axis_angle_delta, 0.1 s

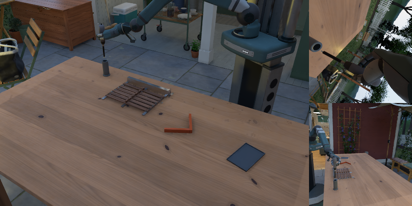R 647 -560 263, 16 -93 -33, 98 18 -2, 20, tips 15 28 124, 20 65 125, 4 62 125. Base. Camera 1239 1015 880, -43 -71 -55, -85 52 -1

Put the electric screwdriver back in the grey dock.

position: 0.4 -0.1 -0.7; rotation: 0.91 -0.33 -0.27 1.4; gripper: 0.5; thumb: 0.2 2.5 -0.9; index: 0.0 -1.7 -0.6; middle: 0.0 -0.8 -0.4
base: 0.0 0.0 0.0
